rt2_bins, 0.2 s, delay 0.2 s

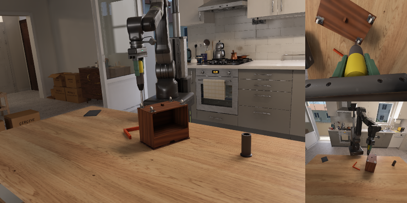R 486 54 356, 0 0 -100, 100 3 0, 38. Base. Camera 1569 683 503, -86 -45 -23, -45 89 -7

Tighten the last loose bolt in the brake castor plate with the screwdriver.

0 138 145 141 128 128 124 253 128 128 128
